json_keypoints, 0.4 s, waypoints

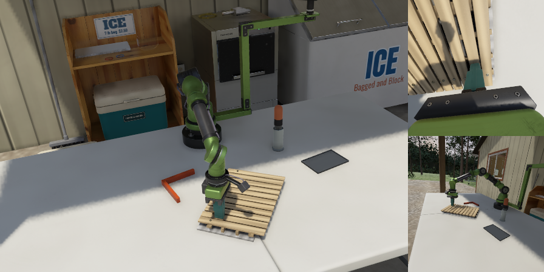R 541 -94 802, 0 -1 -100, 81 -59 0, 0. Camera 1477 -346 1622, -85 20 -49, 27 96 -8
{"arm": {"points": [541.7, -93.3, 921.8, 533.2, -88.0, 801.8, 549.3, -99.9, 801.8]}}

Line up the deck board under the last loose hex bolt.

{"arm": {"points": [538.4, -91.5, 919.9, 530.1, -86.0, 799.9, 545.9, -98.2, 799.9]}}
